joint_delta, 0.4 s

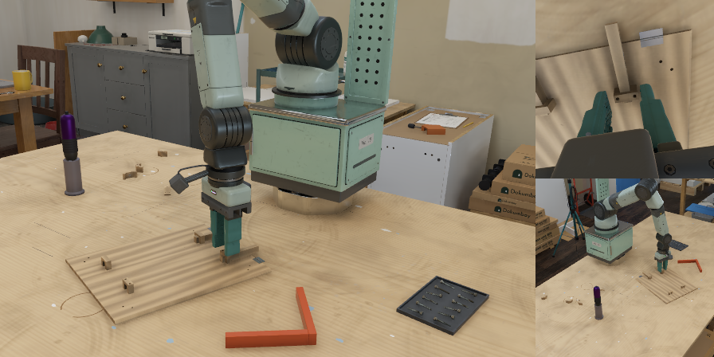R joints 5 53 18 121 -61 16 -95, 385 39 42, 0 0 -100, 32 95 0, 32. Camera 1094 614 485, -78 -53 -33, -57 82 2

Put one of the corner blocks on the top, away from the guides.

R587420496584520481498555
